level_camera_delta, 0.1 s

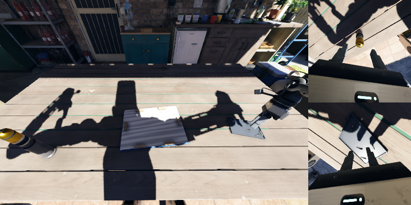R 486 436 263, -32 93 -21, 68 37 63, 38. L -457 239 145, 0 100 0, 71 0 -70, 68. Base. Head 1 47. Camera 480, 0 73 68, 100 0 0

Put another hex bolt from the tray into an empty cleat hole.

R499500498512474516500 L500500500 E500499
